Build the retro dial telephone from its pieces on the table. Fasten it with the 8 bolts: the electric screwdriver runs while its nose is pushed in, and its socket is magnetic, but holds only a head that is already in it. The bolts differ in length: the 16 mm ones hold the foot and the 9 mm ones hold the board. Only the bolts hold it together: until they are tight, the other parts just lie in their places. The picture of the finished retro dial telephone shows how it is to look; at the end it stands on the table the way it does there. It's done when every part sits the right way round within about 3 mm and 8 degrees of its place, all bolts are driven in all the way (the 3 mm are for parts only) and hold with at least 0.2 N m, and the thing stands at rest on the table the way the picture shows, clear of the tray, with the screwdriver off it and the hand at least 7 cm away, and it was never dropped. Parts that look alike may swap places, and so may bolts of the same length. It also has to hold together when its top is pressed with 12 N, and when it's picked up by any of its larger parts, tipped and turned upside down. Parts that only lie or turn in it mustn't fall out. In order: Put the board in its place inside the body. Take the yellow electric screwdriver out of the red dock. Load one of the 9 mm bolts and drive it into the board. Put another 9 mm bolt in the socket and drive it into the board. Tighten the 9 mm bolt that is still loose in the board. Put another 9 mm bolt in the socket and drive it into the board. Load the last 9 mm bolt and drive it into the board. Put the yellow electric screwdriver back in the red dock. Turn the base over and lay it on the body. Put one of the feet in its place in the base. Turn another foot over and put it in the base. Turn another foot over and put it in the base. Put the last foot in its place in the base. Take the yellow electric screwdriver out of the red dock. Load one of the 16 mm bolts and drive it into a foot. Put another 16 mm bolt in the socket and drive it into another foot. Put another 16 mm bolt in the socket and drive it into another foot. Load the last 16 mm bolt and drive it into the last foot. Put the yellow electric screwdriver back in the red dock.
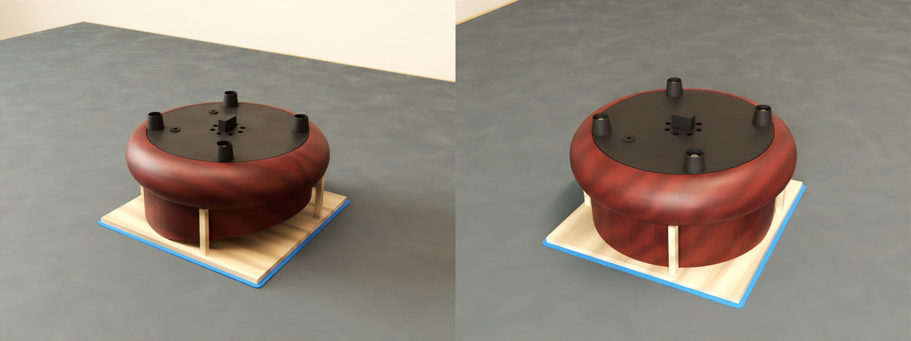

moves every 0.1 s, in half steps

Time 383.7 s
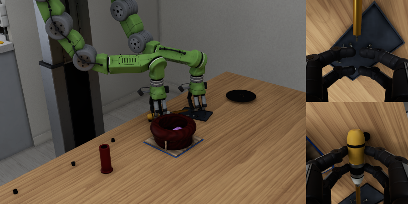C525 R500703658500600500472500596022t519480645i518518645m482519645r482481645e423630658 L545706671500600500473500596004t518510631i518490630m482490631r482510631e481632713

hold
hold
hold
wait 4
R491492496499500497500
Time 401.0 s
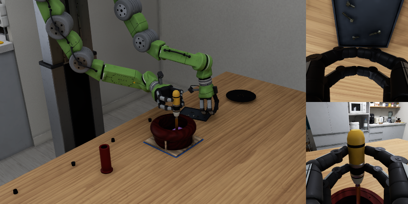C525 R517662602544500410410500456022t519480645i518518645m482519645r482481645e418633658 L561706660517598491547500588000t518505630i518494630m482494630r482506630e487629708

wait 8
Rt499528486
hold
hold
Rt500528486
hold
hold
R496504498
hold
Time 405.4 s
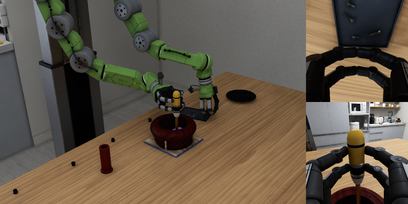C525 R517663602544499410410500456022t518480645i518518645m482519645r482481645e419632658 L561706660517598491547500588000t518505630i518494630m482494630r482506630e488629708

hold
hold
R496504500
hold
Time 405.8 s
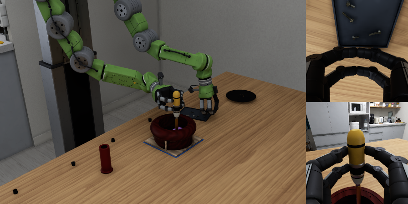C525 R517663602544499410410500456022t518480645i518518645m482519645r482481645e419632658 L561706660517598491547500588000t518505630i518494630m482494630r482506630e488629708

hold
hold
hold
hold
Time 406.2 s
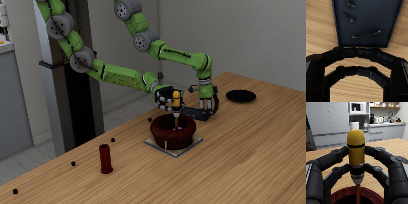C525 R517663602544499410410500456022t518480645i518518645m482519645r482481645e419632658 L561706660517598491547500588000t518505630i518494630m482494630r482506630e487629708

hold
hold
hold
hold
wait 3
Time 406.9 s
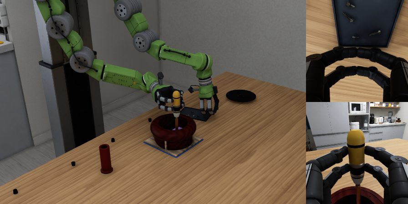C525 R517663602544499410410500456022t518480645i518518645m482519645r482481645e419632658 L561706660517598491547500588000t518505630i518494630m482494630r482506630e487629708

R496498500
R496492500
R496488500
R498480499
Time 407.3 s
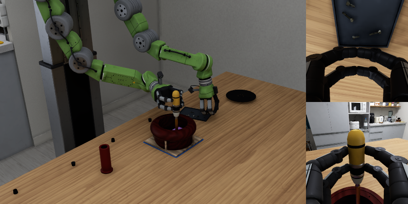C525 R517662602544500410410500456022t518480645i518518645m482519645r482481645e418633658 L561706660517598492547499588000t518505630i518494630m482494630r482506630e487630708

R498478499
R497488503
R500494504
R506498507
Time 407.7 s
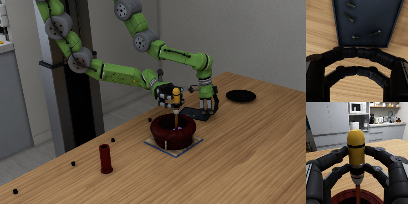C525 R517660603544500410410500456022t518480645i518518645m482519645r482481645e417633658 L561706660517598491547500588000t518505630i518494630m482494630r482506630e487630709

R509500510
R509500510498500499500
R504500506
hold
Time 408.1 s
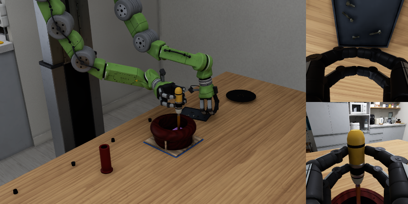C525 R520660604543499410410500457022t518480645i518518645m482519645r482481645e420632659 L561706660517598491547500588000t518505630i518494630m482494630r482506630e487629708

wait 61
Ri499461477
Ri499461477
Ri499461477r499541475
Ri499461477r499541475
Ri499461477r499541475
Ri499461477r499541475
Ri499461477r499541475
Ri499461477r499541475
Ri499461477r499541475
Ri499461477r499541475
Ri499461477r499541475
Ri499461477r499541475
Ri499461477r499541475
Ri499461477m499461478r499541475
Ri499461477m499461478r499541475
Ri499461477r499541475
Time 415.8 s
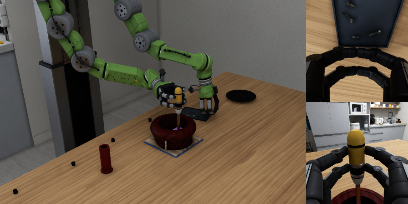C525 R519660604544499410410500456022t518480645i518518645m482519645r482481645e420632659 L561706660517598491547500588000t518505630i518494630m482494630r482506630e487629708

Ri499461477r499541475
Ri499461477r499541475
Ri499461477r499541475
Ri499461477r499541475
Ri499461477r499541475
Ri499461477r499541475
Ri499461477r499541475
Ri499461477r499541475
Ri499461477r499541475
Ri499461477r499541475
Ri499461477r499541475
Ri499461477m499461478r499541475
Ri499461477m499461478r499541475
R496498498i499461477m499461478r499541475
R493498497i499461477m499461478r499541475
R490498493i499461477m499461478r499541475
R489496491i499461477m499461478r499541475
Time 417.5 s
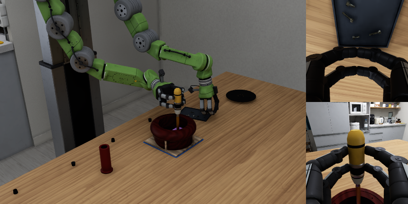C525 R518660603544499410410500456022t518480645i518518645m482519645r482481645e419632658 L561706660517598491547500588000t518505630i518494630m482494630r482506630e487629708

R488494492i499461477m499461478r499541475
R491498496i499461477m499461478r499541475
Ri499461477m499461478r499541475
R498500499i499461477m499461478r499541475
